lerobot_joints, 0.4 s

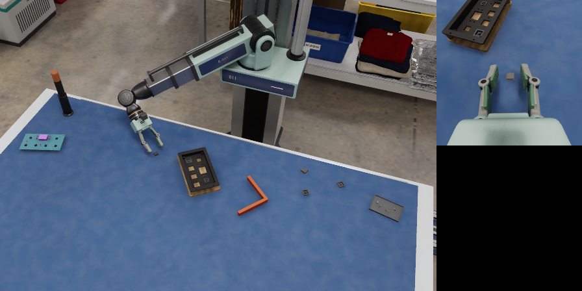R joints 47 75 76 76 52 -92 69, 552 -279 43, 45 69 -57, 84 -54 0, 43. Torso joints 605. Base. Camera 1594 343 1390, -63 -21 -75, -33 95 1
{"j1.pos": 47.4, "j2.pos": 74.7, "j3.pos": 75.8, "j4.pos": 75.9, "j5.pos": 52.5, "j6.pos": -92.2, "j7.pos": 69.3, "grip.pos": 45, "t1.pos": 605.0, "forward.pos": 0.0, "left.pos": 0.0, "turn_left.pos": 0.0}

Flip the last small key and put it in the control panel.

{"j1.pos": 47.9, "j2.pos": 74.2, "j3.pos": 75.8, "j4.pos": 75.8, "j5.pos": 53.4, "j6.pos": -91.7, "j7.pos": 69.3, "grip.pos": 45, "t1.pos": 605.0, "forward.pos": 0.0, "left.pos": 0.1, "turn_left.pos": 0.0}
